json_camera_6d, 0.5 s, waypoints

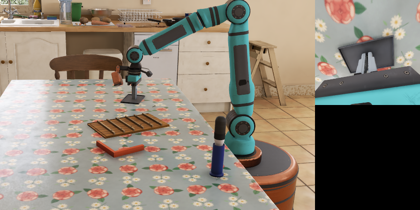R -121 -44 2197, -3 95 30, -19 29 -94, 6. Base. Camera 1395, 3 -95 -30
{"arm": {"position": [-0.121, -0.044, 2.197], "rotation": [0.980, 0.082, -0.178, -0.195, 0.286, -0.938], "gripper": 0.006}, "base": [0.000, 0.000, 0.000]}

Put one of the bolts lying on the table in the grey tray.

{"arm": {"position": [-0.121, -0.043, 2.197], "rotation": [0.981, 0.081, -0.175, -0.191, 0.286, -0.939], "gripper": 0.021}, "base": [0.000, 0.000, 0.000]}
